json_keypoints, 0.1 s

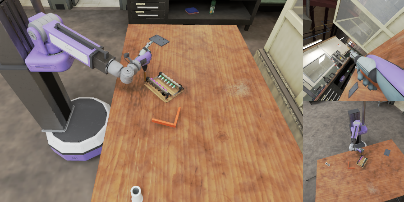R 585 -41 1005, -18 98 2, 98 18 6, 0, tips 65 95 80, 22 31 67, 5 30 67, -11 29 69, -28 37 72. Base. Camera 653 -1021 1655, -1 66 -75, 100 2 0
{"arm": {"points": [607.3, -158.5, 1003.3, 575.6, -42.4, 1004.7, 595.2, -38.8, 1006.0], "thumb": [65.1, 95.0, 79.7], "index": [21.7, 30.7, 66.6], "middle": [4.9, 29.5, 67.5], "ring": [-11.2, 29.3, 68.5], "little": [-27.6, 36.6, 72.0]}, "base": [0.0, 0.0, 0.000]}

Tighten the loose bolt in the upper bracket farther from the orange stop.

{"arm": {"points": [607.6, -158.8, 998.9, 575.9, -42.7, 1000.8, 595.5, -39.1, 1002.1], "thumb": [64.7, 96.1, 80.1], "index": [21.7, 32.0, 59.9], "middle": [5.0, 31.3, 60.2], "ring": [-11.5, 30.3, 61.5], "little": [-27.6, 36.0, 69.2]}, "base": [0.0, 0.2, 0.000]}
